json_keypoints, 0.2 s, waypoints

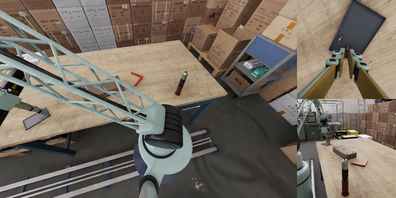R 847 255 39, 1 -16 -99, 99 12 0, 11. Base. Camera 17 148 668, 29 -49 -82, -86 -51 0
{"arm": {"points": [844.9, 274.4, 157.3, 831.2, 253.2, 38.9, 862.1, 256.8, 38.8]}, "base": [0.0, 0.0, 0.000]}

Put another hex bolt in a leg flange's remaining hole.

{"arm": {"points": [844.3, 275.6, 145.8, 830.8, 254.5, 27.4, 861.6, 258.1, 27.3]}, "base": [0.1, 0.0, 0.000]}
